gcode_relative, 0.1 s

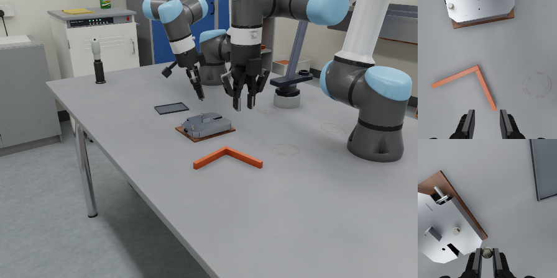R 356 -62 105, -28 13 -95, -48 -88 2, 13. L 408 241 171, 0 0 -100, -98 17 0, 31. Camera 982 944 498, -50 -75 -44, -83 55 -1

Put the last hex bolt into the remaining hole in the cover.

T1 G91 G1 X-2.1 Y14.5 Z1.1 A-1.8 B-3.6 C-0.1 S0.0
T2 G91 G1 X0.0 Y0.0 Z0.0 A0.0 B0.0 C0.0 S32.0
